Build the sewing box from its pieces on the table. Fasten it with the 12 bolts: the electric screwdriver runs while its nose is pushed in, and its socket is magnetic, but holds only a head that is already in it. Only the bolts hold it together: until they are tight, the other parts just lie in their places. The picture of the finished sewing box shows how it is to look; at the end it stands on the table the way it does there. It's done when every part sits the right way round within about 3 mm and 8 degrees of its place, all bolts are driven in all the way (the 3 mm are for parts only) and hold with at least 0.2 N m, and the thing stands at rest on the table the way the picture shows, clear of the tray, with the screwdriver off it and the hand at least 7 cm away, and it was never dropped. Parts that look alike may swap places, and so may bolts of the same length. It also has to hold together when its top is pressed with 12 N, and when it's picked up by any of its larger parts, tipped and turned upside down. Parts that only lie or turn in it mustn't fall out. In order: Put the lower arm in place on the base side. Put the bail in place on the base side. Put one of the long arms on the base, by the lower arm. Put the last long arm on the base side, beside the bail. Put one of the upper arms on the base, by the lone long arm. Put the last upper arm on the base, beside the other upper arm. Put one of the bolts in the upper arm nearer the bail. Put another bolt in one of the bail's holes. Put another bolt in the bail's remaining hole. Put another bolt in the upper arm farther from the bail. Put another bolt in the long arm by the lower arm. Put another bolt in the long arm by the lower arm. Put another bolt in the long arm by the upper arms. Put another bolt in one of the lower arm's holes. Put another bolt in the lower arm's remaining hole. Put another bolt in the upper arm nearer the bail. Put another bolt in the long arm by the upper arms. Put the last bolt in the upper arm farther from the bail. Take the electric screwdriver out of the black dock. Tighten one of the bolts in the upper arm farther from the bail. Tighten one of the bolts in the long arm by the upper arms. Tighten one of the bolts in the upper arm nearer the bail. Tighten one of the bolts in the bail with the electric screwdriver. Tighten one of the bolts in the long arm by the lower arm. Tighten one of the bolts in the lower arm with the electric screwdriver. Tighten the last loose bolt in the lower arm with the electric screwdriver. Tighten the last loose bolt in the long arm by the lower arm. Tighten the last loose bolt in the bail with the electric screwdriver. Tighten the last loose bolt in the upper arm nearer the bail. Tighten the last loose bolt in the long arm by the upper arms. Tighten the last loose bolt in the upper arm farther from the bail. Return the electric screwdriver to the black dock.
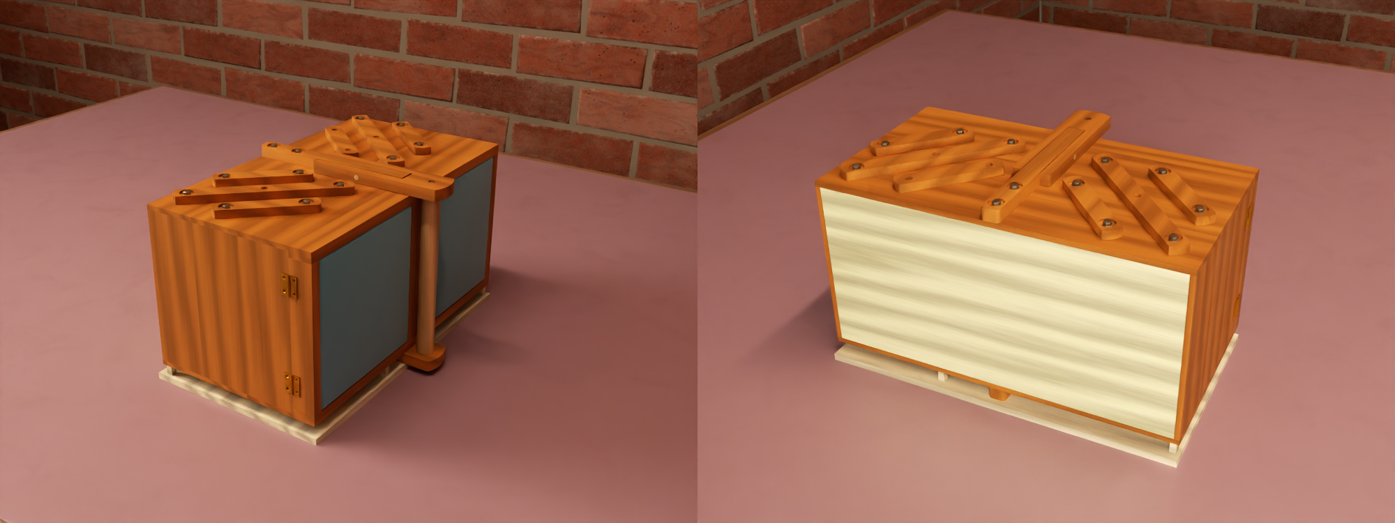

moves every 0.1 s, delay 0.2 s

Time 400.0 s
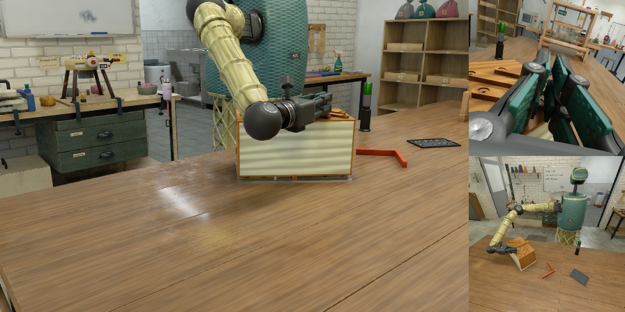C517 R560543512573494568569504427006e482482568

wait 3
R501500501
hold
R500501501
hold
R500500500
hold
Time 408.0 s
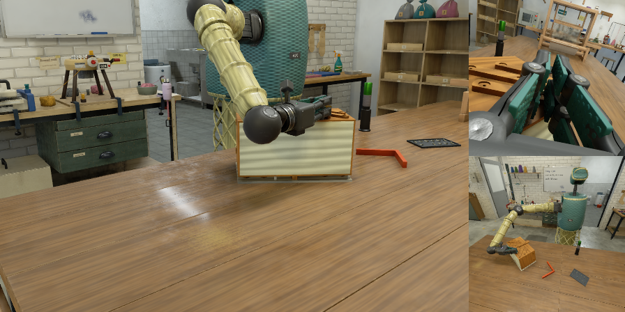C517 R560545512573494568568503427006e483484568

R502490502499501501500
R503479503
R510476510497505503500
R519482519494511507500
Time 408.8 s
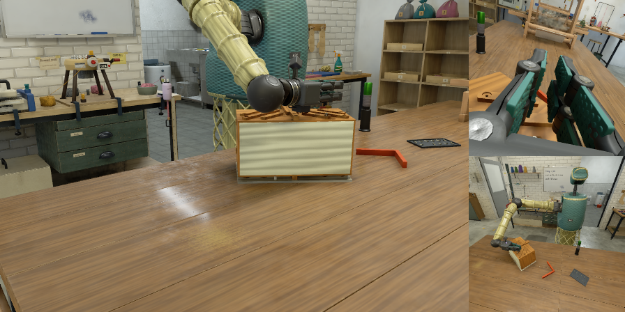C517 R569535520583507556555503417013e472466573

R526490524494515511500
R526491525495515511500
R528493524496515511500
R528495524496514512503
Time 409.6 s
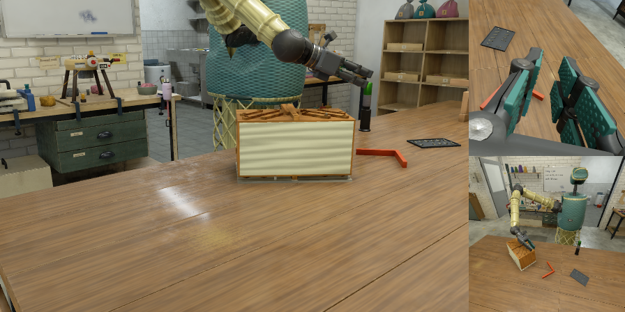C517 R593530540591539515515503401021e461436587

R528504524500515512500
R529505523500515512500
R529506522501514511500
R529507521501514511500
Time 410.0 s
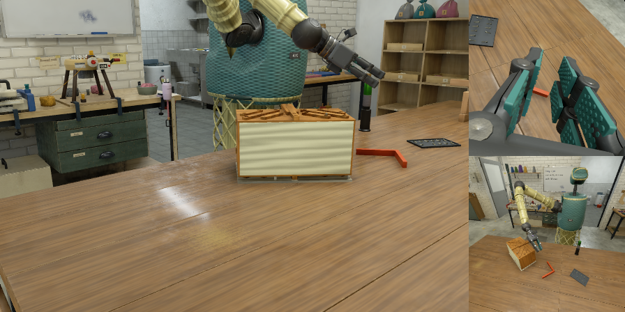C517 R605531550584555494492502400021e467427590

R525506519501513510500
R520506516502511508500
R515504513502508506500
R512503510501507504500
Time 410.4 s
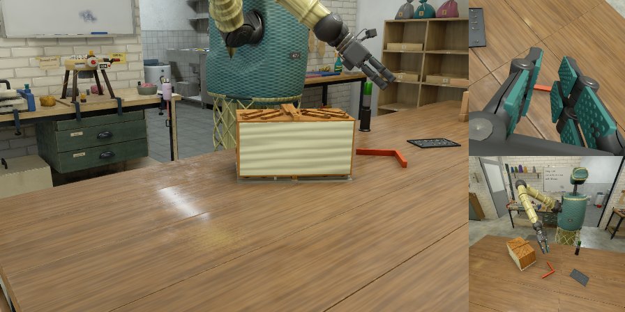C517 R616534559572567480472501404021e478424589

R515506512502508505500
R519510515503510507500
R526511519504513509500
R529512521504515510500
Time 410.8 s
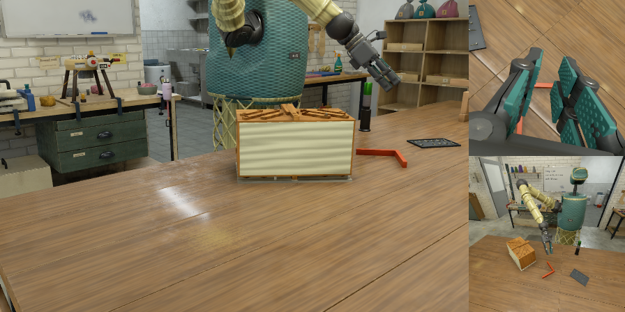C517 R622536564563573474461502408021e488423588

R528513520505515510500e567482515
R525515519506515509500
R525516519506515509500
R525517519507514509500
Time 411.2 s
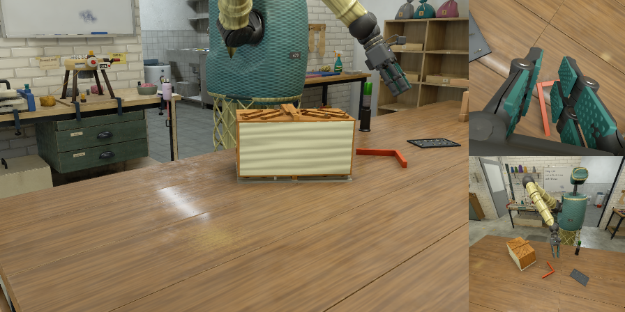C517 R633542572546583468442501419021e513416592

R525519519507514508500
R524521519508515507500
R524522519508515507500
R526522518508515506500
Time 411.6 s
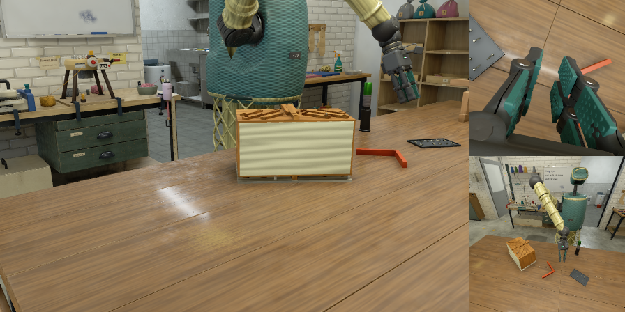C517 R644550580528591469425500433021e536416597

R526525518509514506500
R525527519509514505500
R524529519509515504500
R525529520510515504500
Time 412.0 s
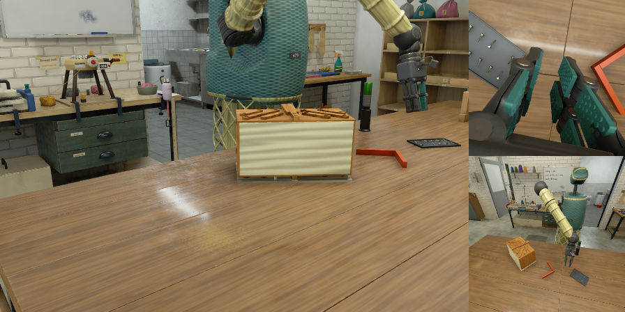C517 R655560588513597477413500451021e554426597

R525530520510514504500
R525530519510514503500
R520529516509513501500
R515527512507510501500
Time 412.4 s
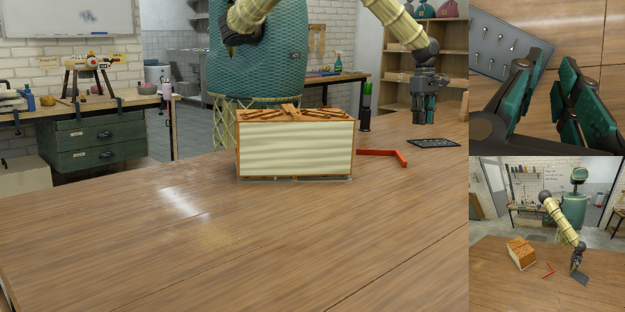C517 R666573596502599490404499472021e568440596

R509523506504506500500
R504519503
R501513501
R500507500
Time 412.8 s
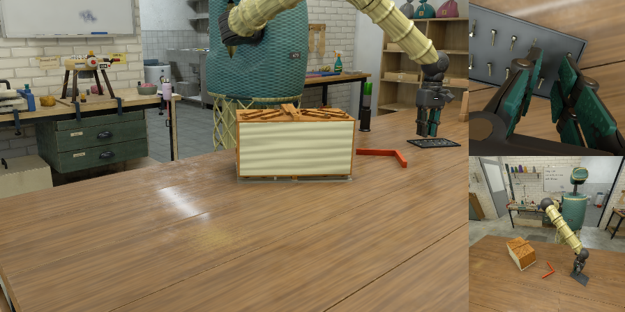C517 R671584601500600499401500485021e575454595

R500503500500500500500
R500501500
hold
hold
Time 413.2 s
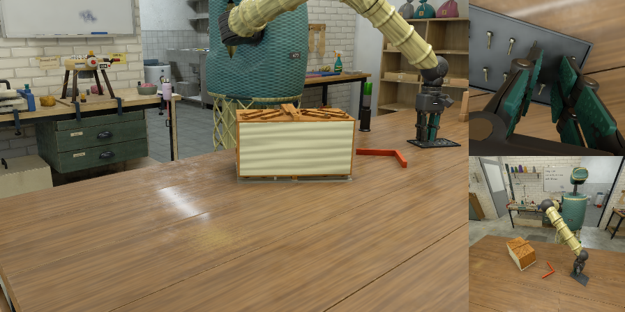C517 R672587601500600499401500485021e576456595

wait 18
R500500500500500500490
R499503500
R499505499
R499506499
R500505500
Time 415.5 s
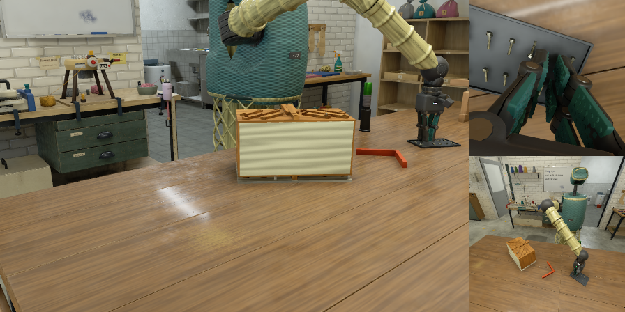C517 R671588601500600499401500484012e576456595

R500505501
R500504500
R500504500
R500504500
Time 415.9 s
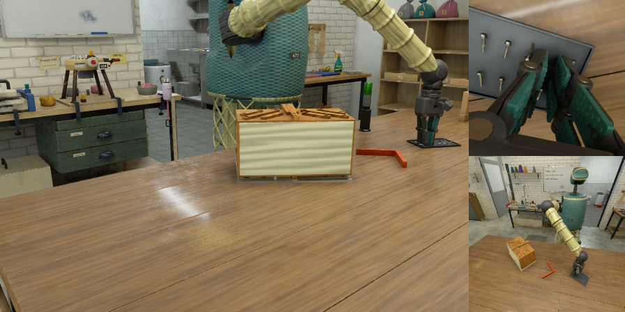C517 R671590601500600499401500484011e577458595

hold
R500500500
hold
hold
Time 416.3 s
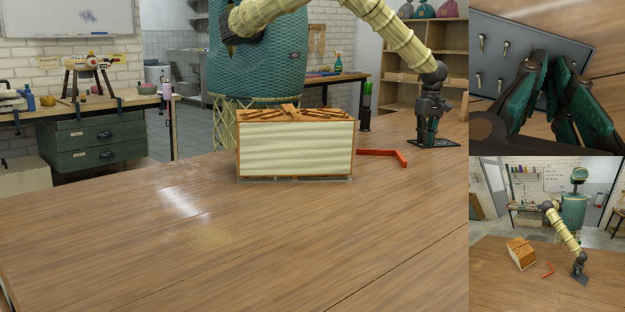C517 R671591600500600499401500484011e577459594

hold
hold
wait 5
R500500500500500500489
hold
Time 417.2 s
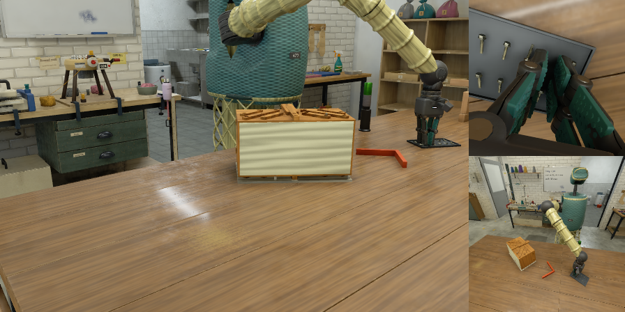C517 R671591600500600499401500484011e577458595

hold
hold
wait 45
R499495500
R497483499
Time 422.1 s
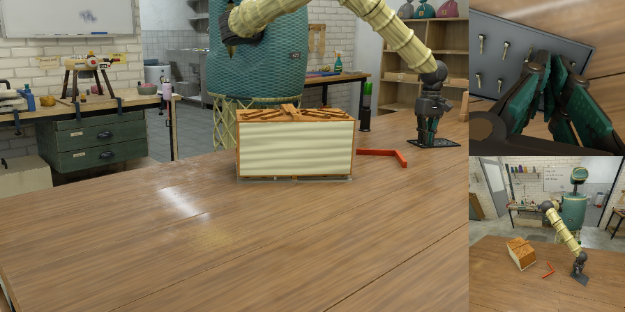C517 R671591600500600499401500484006e577459594

R491474495498501500500
R481473488495503499500
R473475482492504499500
R468473476490504500500
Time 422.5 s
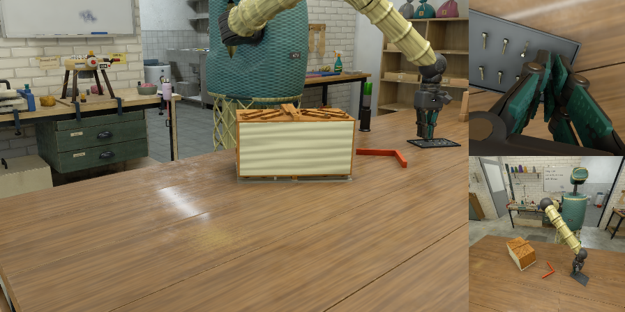C517 R668583599501600497401500486006e574453594

R464472474490505500500
R463471475490505500500
R462471476489505501500
R462472476489505501500
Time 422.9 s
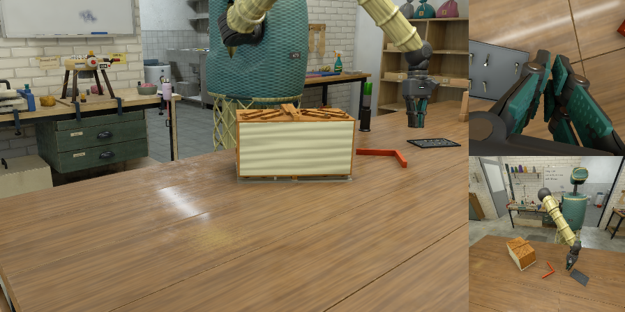C517 R654572589502598483400501492006e565437597

R463473475489505501500e486463520
R463475474489505501500
R463477474488506502500
R462479474488506502500
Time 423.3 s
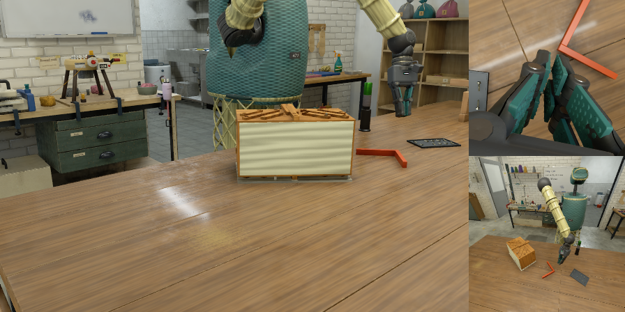C517 R638560578500594467400500499006e557420603

R461480474488505502500
R461481472488505502500
R462481473488505502500
R466482476489505503500
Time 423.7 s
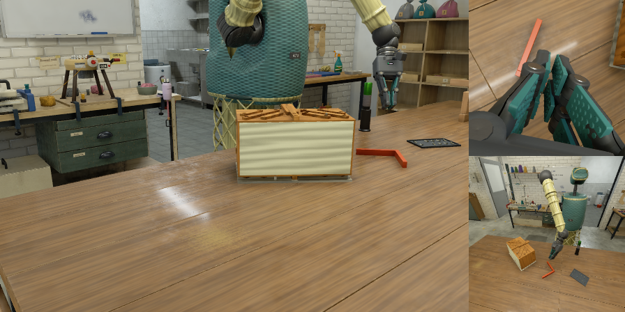C517 R621551566495587451400499507006e552408611

R471485482490505503500
R478490487493504502500
R483493489494502501500
R484492487494502501500
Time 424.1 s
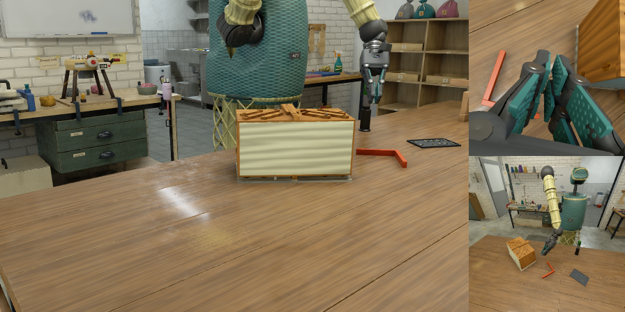C517 R607545557489579440401497515006e550401618

R479490484493503502500e503494509
R470488480491505503500
R464487477489505503500
R460487474488505504500
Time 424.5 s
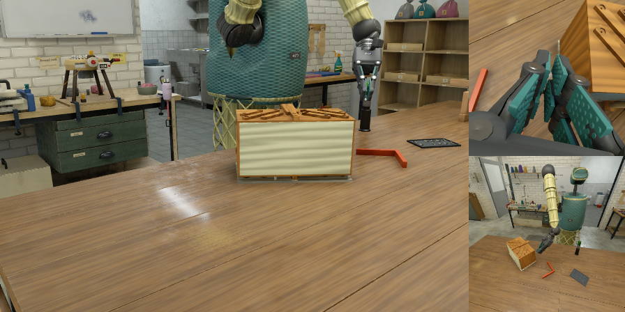C517 R599541551485573433402497519006e550398621

R459488473487505504500
R460489474487506504500
R461491474487506505500e509505499
R462492473488506505500
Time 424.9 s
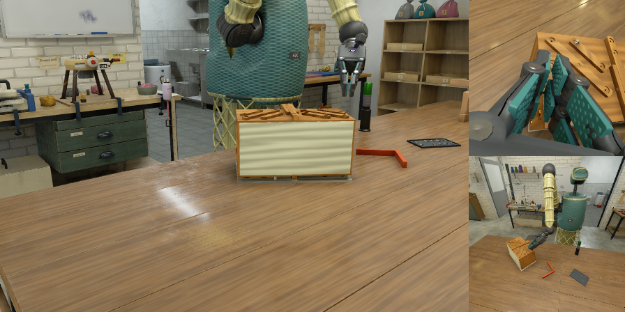C517 R581536540476559423404496527006e549397623

R462495472488505505500
R460498473487505506500e510515488
R459500475487505506500
R460500476488506506500e511519484
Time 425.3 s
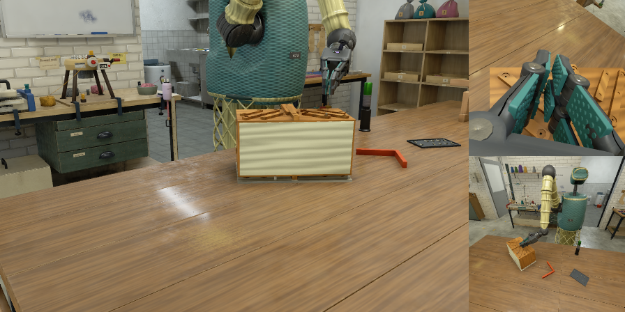C517 R565533528466543416406495535006e551399620

R463503477489505506500
R469507479490504505500
R479512484493503504500
R490515492496502502500
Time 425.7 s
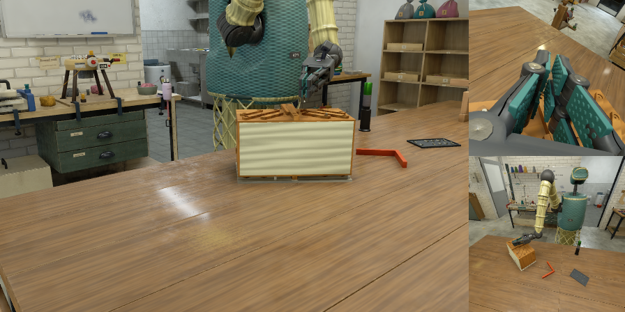C517 R548533517457525413410494543006e555407613

R497513498e509515492
R500509500
R501505501
hold
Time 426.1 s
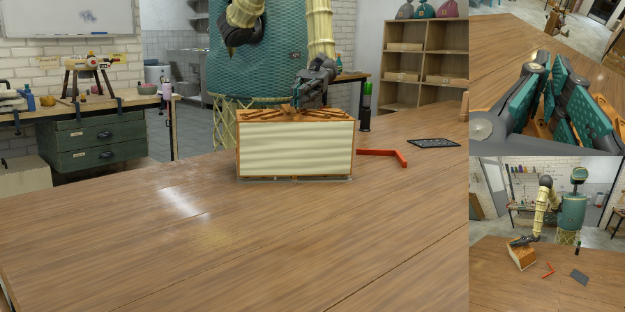C517 R544539514455520413411494545006e558415607

hold
hold
hold
R500500500
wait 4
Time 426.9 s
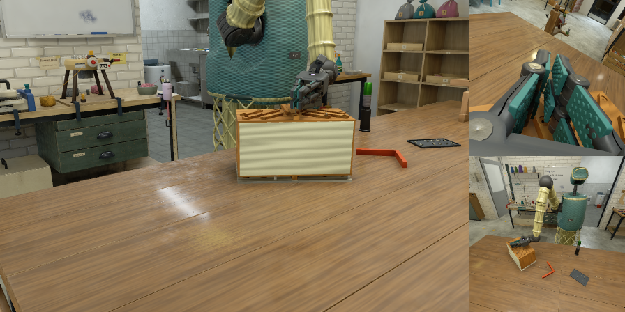C517 R544540514455520413411494545006e558416607

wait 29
R500500499
R500500497
R501501498
R501502499
R501502500
hold
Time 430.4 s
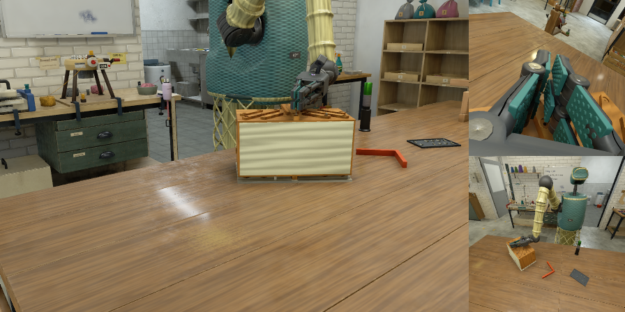C517 R544540513455520413411494545006e558417606

R500501500
R500501500
R500501500
R500501501
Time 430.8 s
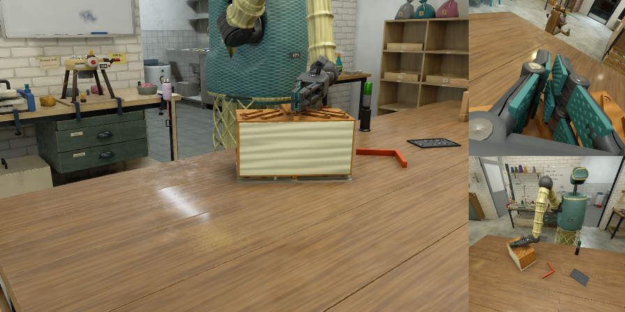C517 R544541513455520413411494545006e558417606

R500501501
R500502501
R500500500
hold
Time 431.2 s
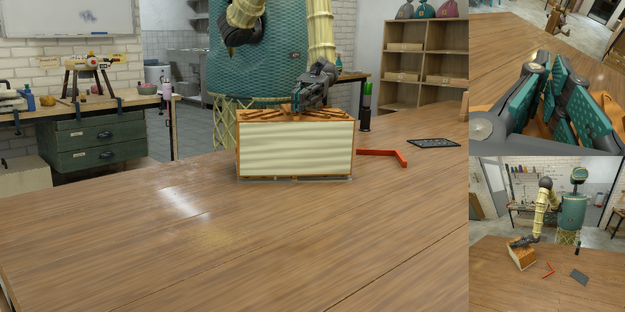C517 R544541513455520413411494545006e559418606

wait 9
R500500501
hold
hold
hold
hold
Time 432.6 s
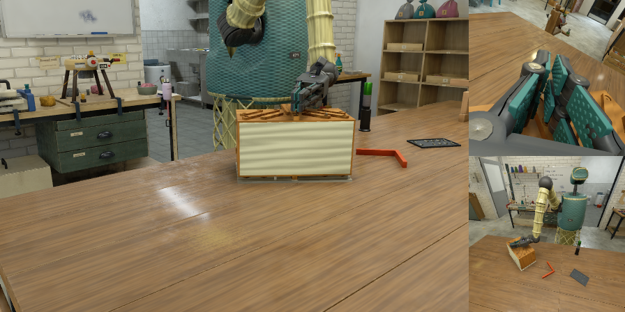C517 R544541513455520413411494545006e558418606

R500501499
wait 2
R501499500
R501499501
R500499501
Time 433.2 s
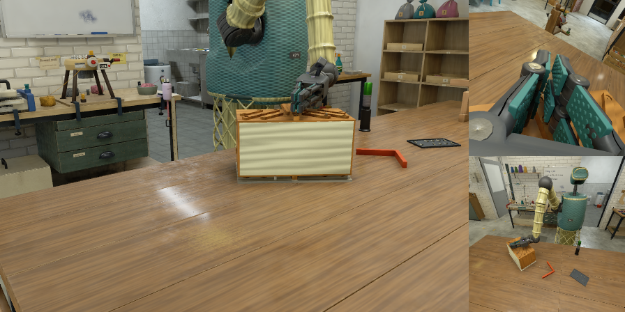C517 R544542513455520413411494545006e558418605

hold
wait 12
R500501500
R500502501
R500504501
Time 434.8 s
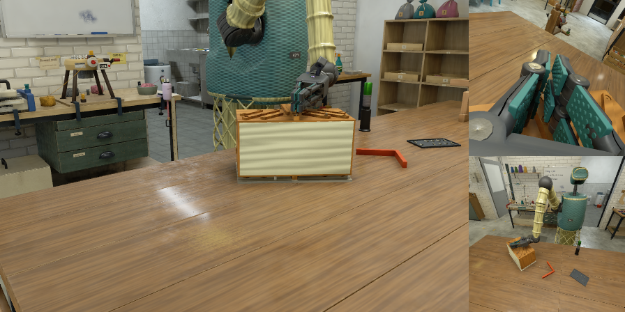C517 R544542513455520413411494545006e558418606

R500505501
R500504500
hold
hold
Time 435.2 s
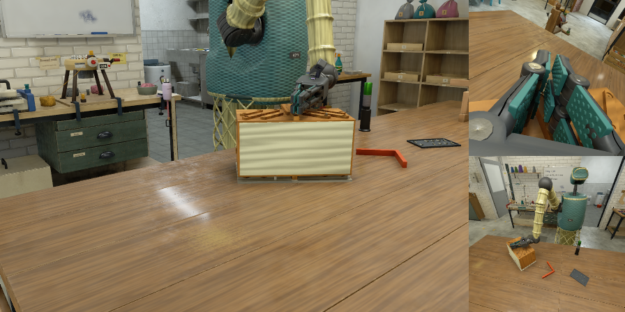C517 R544543513455520413411494545006e559419605

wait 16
R500500500500500501515
R500500500500500501507
hold
hold
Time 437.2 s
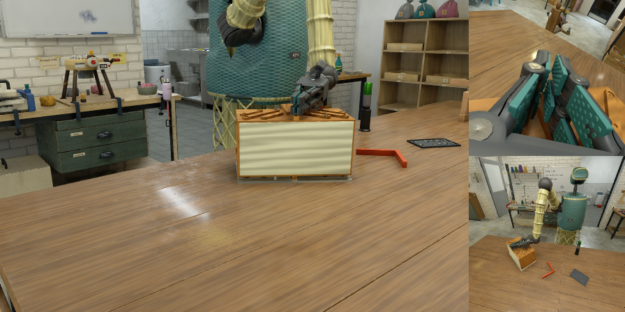C517 R544544513455520413411494545006e559420605

R500494501
R502483502500500499500
R510478506503499498500
R522485514507497497505e495477518
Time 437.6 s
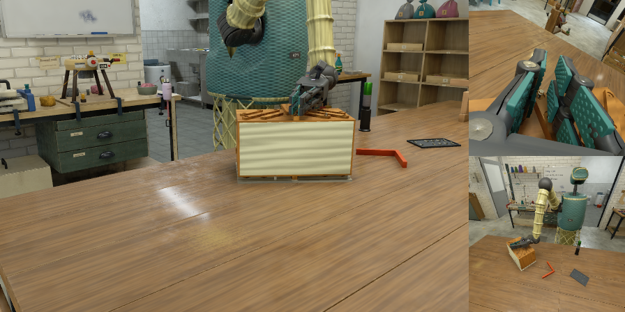C517 R544543513454520413411493545013e559419605

R533493520509496496504
R541497523511495496500
R543497525513494496500e495479519
R542497527513495496500
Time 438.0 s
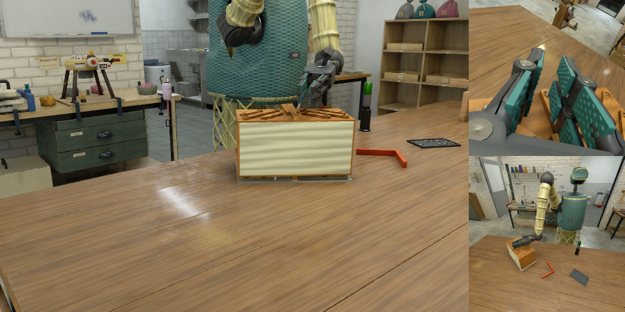C517 R552537518459529414409494541017e556410612

R542499528513495496503
R542504527513495496500
R542507526514495496500e496492508
R542509526514495497500
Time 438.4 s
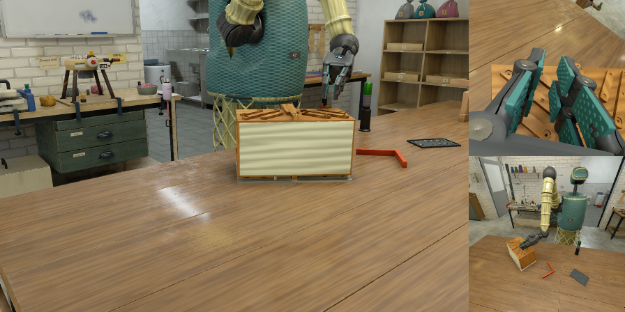C517 R571536530467546418406492533020e555402619

R543510526513494497500
R543512526513495497500
R540511523513495498500
R534509519512496498500
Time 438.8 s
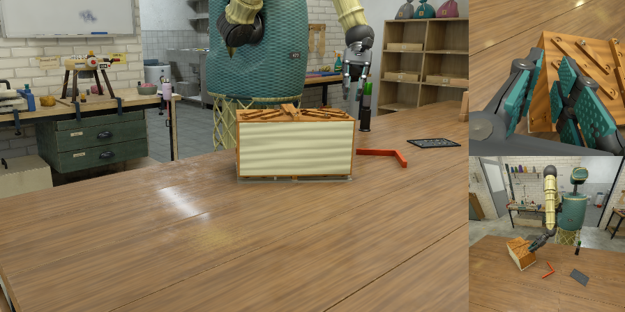C517 R589539541476563426403491524020e554400622

R526508515509497498500
R519506510506498499500
R517506510506498499500
R522508513507497499500e501506493
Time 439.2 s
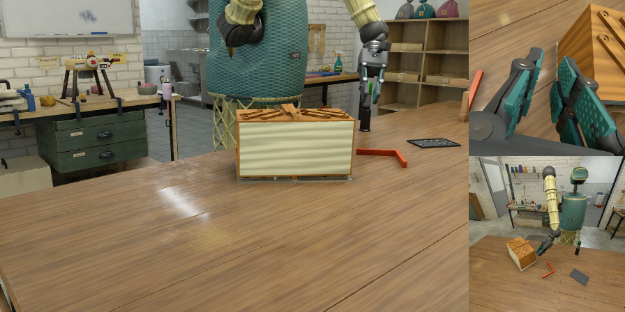C517 R603543550482574436402490517020e553402619

R528512517509497499500
R535516522511496500500
R539518524513495500500
R540519524513495499500
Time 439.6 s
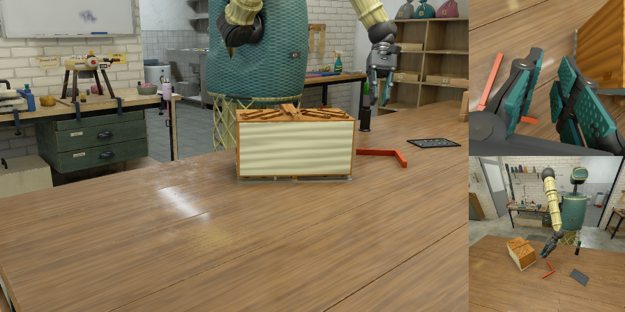C517 R613547555484581443401489512020e554405615

R541520524513496499500
R541522523513496500500
R541524522513496501500
R540526523513496501500
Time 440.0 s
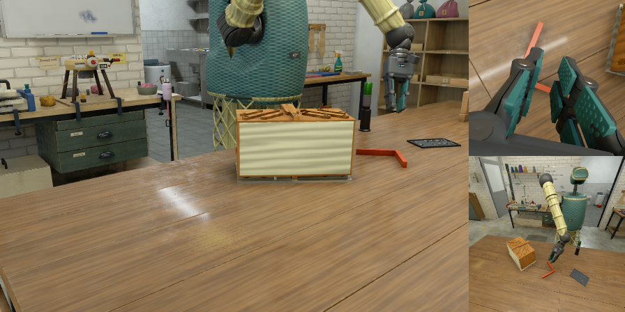C517 R630555566488590458401488504020e557415608

R539527524513496500500
R537528523512496501500
R535528522511496501500
R536528524512496501500
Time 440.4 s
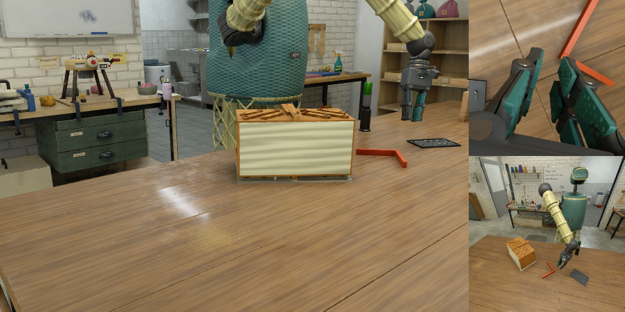C517 R647566576488596476401486495020e564431600

R534527522511496501500
R527527518508497501500
R519525513505498501500
R510520507503499500500
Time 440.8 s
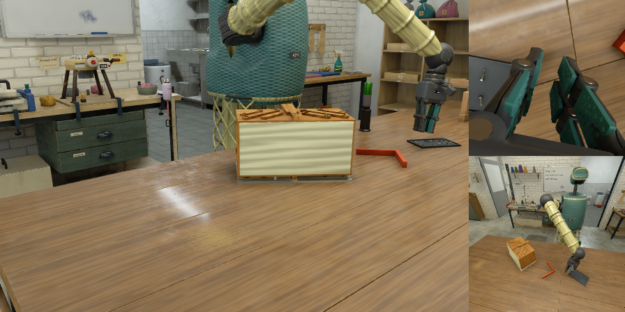C517 R662577585486599491402485487020e574449596

R503514501e505510501
R500509499
R500504500
hold
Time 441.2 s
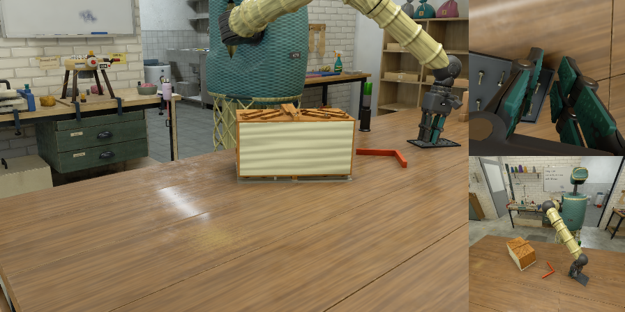C517 R668586588485599497402485485020e579458596

hold
hold
hold
hold
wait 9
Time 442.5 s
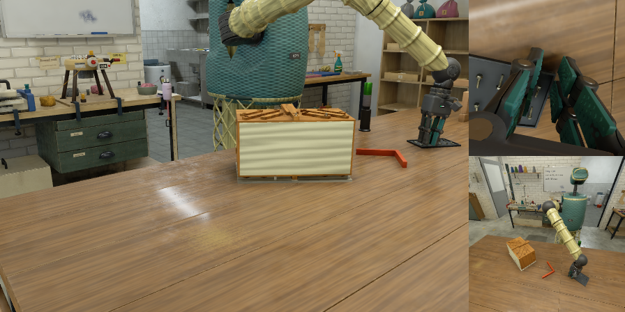C517 R668587588486599496402485485020e579459596

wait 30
R501500501500500500491
R501502502
R500504503
R499505503
R500504503
R500504502
